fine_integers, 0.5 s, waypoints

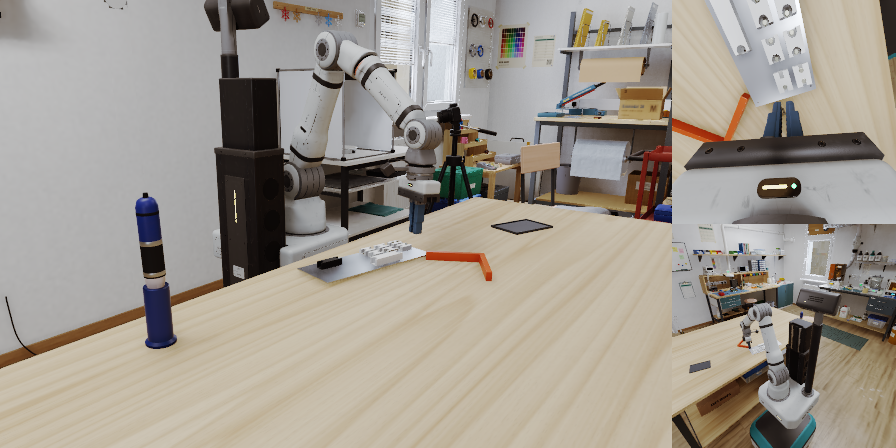R -36 -462 819, -5 2 -100, 43 90 0, 6. Base. Camera -1099 -1081 1147, 75 61 -25, 63 -77 0
-3609,-46156,81857,-6827,-30157,-119,590,0,0,0

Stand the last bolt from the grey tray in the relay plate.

-7708,-44315,80661,-7080,-30612,-15,6,0,0,2
